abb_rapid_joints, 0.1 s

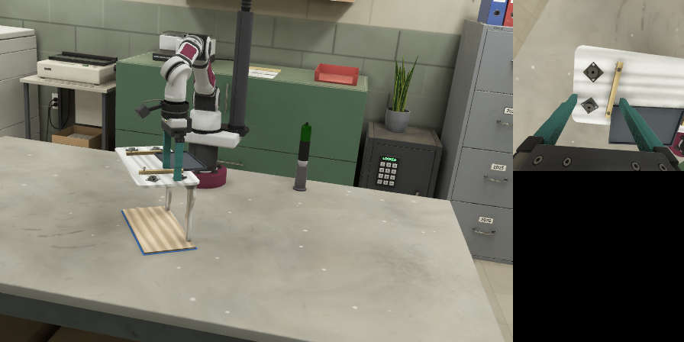R joints -7 45 56 -28 94 -148, 511 58 208, 0 0 -100, -81 -59 1, 80. Camera 1778 473 669, -94 -15 -32, -19 98 9
MoveAbsJ [-6.5,45.5,56.4,-27.9,93.6,-147.7], vmax, fine, tool0;
g_MoveTo 80.0;

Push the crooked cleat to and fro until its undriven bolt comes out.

MoveAbsJ [-6.5,45.3,54.9,-28.8,95.7,-148.6], vmax, fine, tool0;
